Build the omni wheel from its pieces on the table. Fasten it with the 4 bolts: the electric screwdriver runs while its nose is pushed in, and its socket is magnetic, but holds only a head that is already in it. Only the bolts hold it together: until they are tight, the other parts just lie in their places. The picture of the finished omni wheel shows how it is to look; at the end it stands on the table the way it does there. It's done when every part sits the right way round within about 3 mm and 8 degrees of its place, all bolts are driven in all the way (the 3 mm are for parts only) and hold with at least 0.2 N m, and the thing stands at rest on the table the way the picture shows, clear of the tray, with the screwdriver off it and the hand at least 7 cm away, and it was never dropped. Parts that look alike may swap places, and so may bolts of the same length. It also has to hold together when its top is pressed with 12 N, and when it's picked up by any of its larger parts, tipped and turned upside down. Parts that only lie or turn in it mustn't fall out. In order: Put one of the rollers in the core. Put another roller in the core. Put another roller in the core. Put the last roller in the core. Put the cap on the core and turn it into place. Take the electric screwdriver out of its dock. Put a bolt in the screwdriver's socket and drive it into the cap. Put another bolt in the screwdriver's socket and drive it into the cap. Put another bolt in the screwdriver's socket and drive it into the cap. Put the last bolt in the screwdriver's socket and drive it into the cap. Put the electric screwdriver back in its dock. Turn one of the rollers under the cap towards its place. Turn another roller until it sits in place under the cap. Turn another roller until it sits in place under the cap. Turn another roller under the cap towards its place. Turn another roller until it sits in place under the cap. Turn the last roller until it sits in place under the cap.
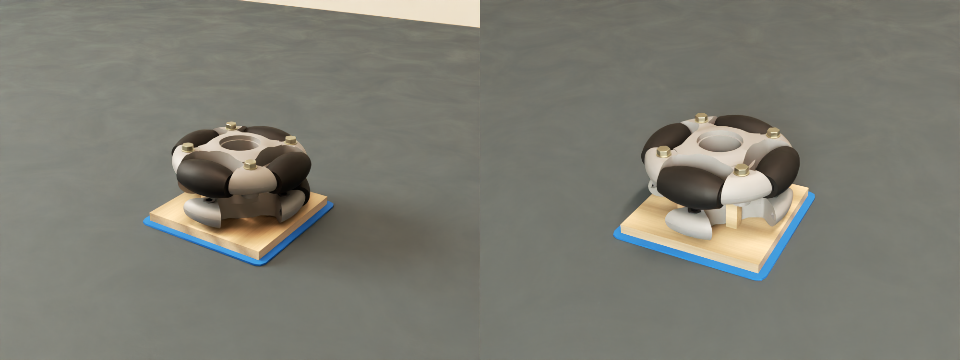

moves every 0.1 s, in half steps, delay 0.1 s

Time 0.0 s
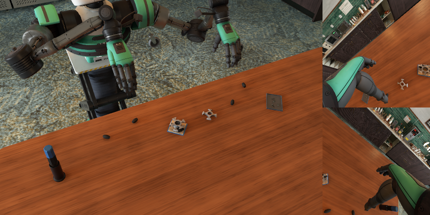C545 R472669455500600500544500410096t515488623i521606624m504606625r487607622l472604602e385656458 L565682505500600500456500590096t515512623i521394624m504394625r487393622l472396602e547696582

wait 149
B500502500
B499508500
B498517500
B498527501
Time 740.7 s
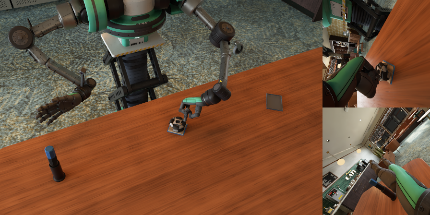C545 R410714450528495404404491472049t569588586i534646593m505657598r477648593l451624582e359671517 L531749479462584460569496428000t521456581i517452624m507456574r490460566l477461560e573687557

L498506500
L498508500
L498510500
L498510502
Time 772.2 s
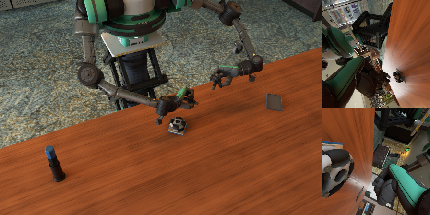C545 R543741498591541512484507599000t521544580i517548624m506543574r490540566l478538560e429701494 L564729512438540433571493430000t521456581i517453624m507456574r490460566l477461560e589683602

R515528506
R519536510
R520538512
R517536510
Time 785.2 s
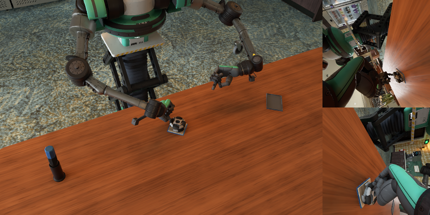C545 R513752483554584507481505598000t521544580i517549625m506543574r490540566l478538560e421689486 L564729512438540433571493430000t521456581i517453624m507456574r490460566l477461560e589683602

R506498497i500498499
R508498497
R508500497
R508500497i501495498
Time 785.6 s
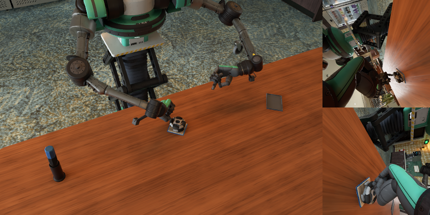C545 R514751483554584507481505598000t521544580i517550625m506543574r490540566l478538560e422689486 L563729512438540433571493430000t521456581i517453624m507456574r490460566l477461560e589683602

R508502497i501495499
R510502497
hold
R505504495i500497499
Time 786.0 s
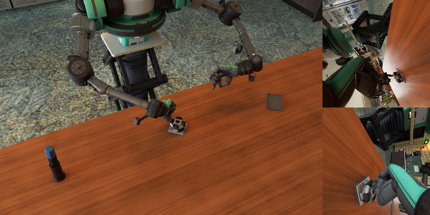C545 R515751482554584507481505598000t521544580i518547624m506543574r490540566l478538560e423689486 L564729512438540433571493430000t521456581i517453624m507456574r490460566l477461560e589683602

R503504496
Ri499500500
Ri500502501
R502496502
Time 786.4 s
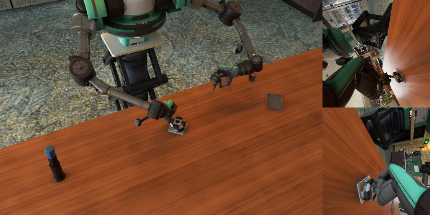C545 R516752482554584507481505598000t521544580i518545624m506543574r490540566l478538560e424689486 L564729512438540433571493430000t521456581i517453624m507456574r490460566l477461560e589683602

R502494502i499503501
R502492500
R504490499
R504490499
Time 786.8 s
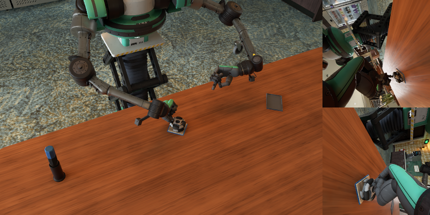C545 R516750482554584507481505598000t521544580i517548625m506543574r490540566l478538560e424689485 L564729512438540433571493430000t521456581i517453624m507456574r490460566l477461560e589683602

R504490497
R503490490
R503492479
R506498469
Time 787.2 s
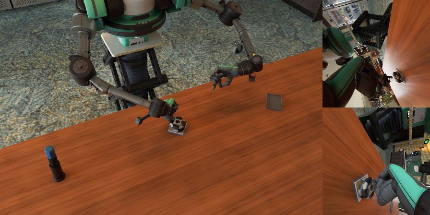C545 R517748480554584507481505598000t521544580i517548625m506543574r490540566l478538560e426688485 L564729512438540433571493430000t521456581i517453624m507456574r490460566l477461560e589683602

R507504461
R507504461
R504502467
R504502481
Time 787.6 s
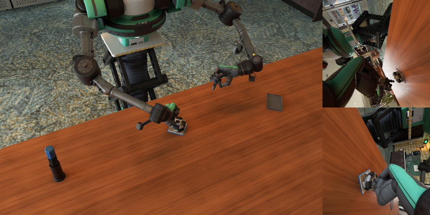C545 R518749472555584507481504598000t521544580i517548625m506543574r490540566l478538560e432687485 L564729512438540433571493430000t521456581i517453624m507456574r490460566l477461560e589683602

hold
R500504502
R501508504
R501510506
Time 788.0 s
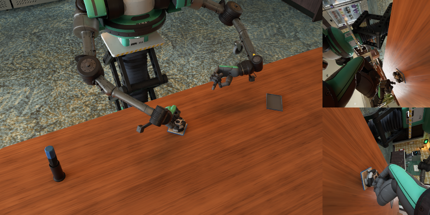C545 R519750471555584507481505598000t521544580i517548625m506543574r490540566l478538560e433687485 L564729512438540433571493430000t521456581i517453624m507456574r490460566l477461560e589683602

R501510506
R501508504
hold
hold
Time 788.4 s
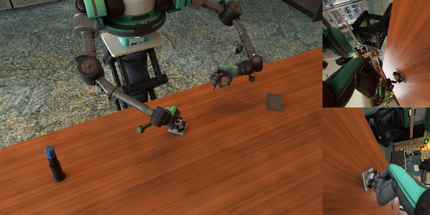C545 R519752472554584507481505598000t521544580i517547624m506543574r490540566l478538560e433688486 L564729512438540433571493430000t521456581i517453624m507456574r490460566l477461560e589683602

hold
hold
Ri500502501
hold
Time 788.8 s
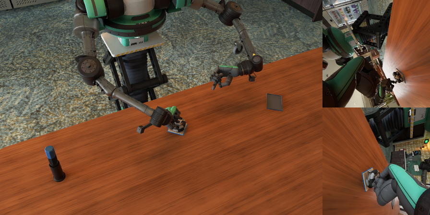C545 R519752472554584507481505598000t521544580i517546624m506543574r490540566l478538560e433688486 L564729512438540433571493430000t521456581i517453624m507456574r490460566l477461560e589683602

R501498504i500503501
Ri499503501
R501498504
R503500504
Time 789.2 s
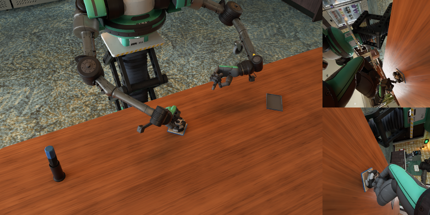C545 R519751472554584506481505598000t521544580i517546624m506543574r490540566l478538560e432687486 L564729512438540433571493430000t521456581i517453624m507456574r490460566l477461560e589683602

R503500506i499504501
R503502506
hold
R501504504i499505502
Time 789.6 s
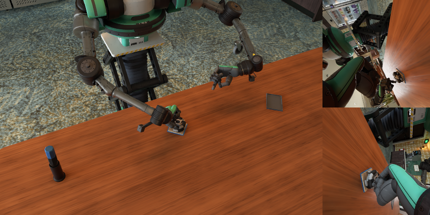C545 R519751473555584506481505598000t521544580i518546624m506543574r490540566l478538560e432688486 L564729512438540433571493430000t521456581i517453624m507456574r490460566l477461560e589683602

R501504506
Ri499506502
hold
R500498500
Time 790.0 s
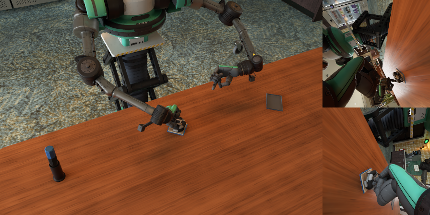C545 R519752474554584507481505598000t521544580i517552626m506543574r490540566l478538560e432688486 L564729512438540433571493430000t521456581i517453624m507456574r490460566l477461560e589683602

R500494500
R500492500
R500490502i500497499
R503490504i501496499
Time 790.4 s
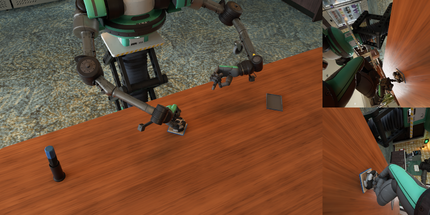C545 R519751474554584507481505598000t521544580i516552626m506543574r490540566l478538560e431687486 L564729512438540433571493430000t521456581i517453624m507456574r490460566l477461560e589683602

R503488504
R503478504
R503468506
R521468521502498486500
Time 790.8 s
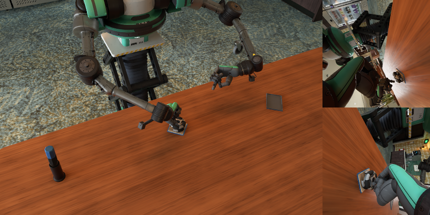C545 R520747475554584506481505598000t521544580i517548625m506543574r490540566l478538560e430686485 L564729512438540433571493430000t521456581i517453624m507456574r490460566l477461560e589683602

R542476543504500467500
R556486557506500457500
R561492563506500453500
R563498564506500451500
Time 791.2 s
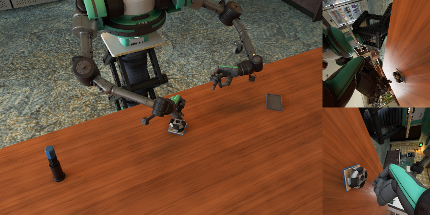C545 R530742484572569509482506598000t521544580i517548625m506543574r490540566l478538560e427692488 L564729512438540433571493430000t521456581i517453624m507456574r490460566l477461560e589683602

R563504562506500451500
R555514551505500461500
R541522537503500475500
R529530524502500488500
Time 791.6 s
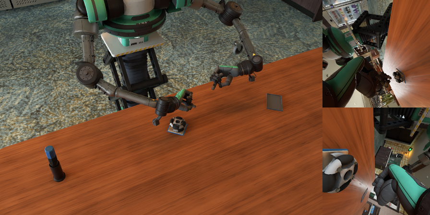C545 R543743496589544511484508598000t521544580i517548625m506543574r490540566l478538560e430702495 L564729512438540433571493430000t521456581i517453624m507456574r490460566l477461560e589683602

R522534517
R520534514
R517532510
R511520505
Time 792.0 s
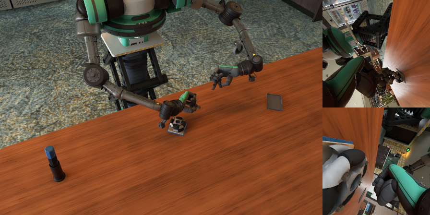C545 R548750500591540512484507598000t521544580i517548625m506543574r490540566l478538560e436704498 L564729512438540433571493430000t521456581i517453624m507456574r490460566l477461560e589683602

R502508502
hold
hold
hold
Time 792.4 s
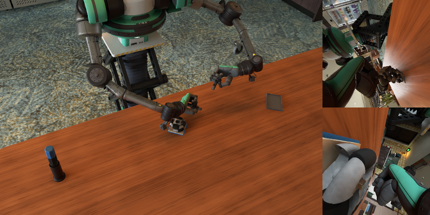C545 R548752500591541512484507598000t521544580i517548625m506543574r490540566l478538560e437704499 L564729512438540433571493430000t521456581i517453624m507456574r490460566l477461560e589683602

hold
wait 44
R496486497
R487470492
R470456484499500504500
